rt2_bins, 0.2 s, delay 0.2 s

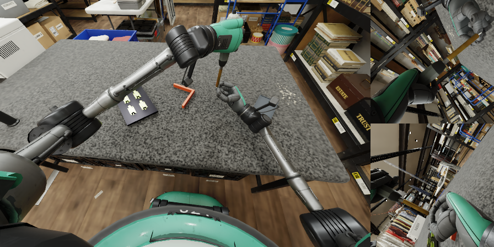R 546 -62 159, 3 97 26, 100 -3 3, 0, tips 18 41 106, 19 53 107, 7 45 63, -10 44 56, -22 42 51. L 608 -69 330, 100 -7 -6, 8 99 11, 0, tips 34 -64 103, 20 -40 66, 5 -39 66, -9 -35 61, -22 -33 58. Base. Camera 137 8 508, 55 7 -83, 10 -99 -1

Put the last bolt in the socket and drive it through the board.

0 128 128 128 128 128 128 255 128 128 128 128 128 128 128 128 128 128 128 128 128 128 128 128 128 128 128 128 128 255 128 128 128 128 129 127 128 128 128 128 128 128 128 128 128 128 128 128
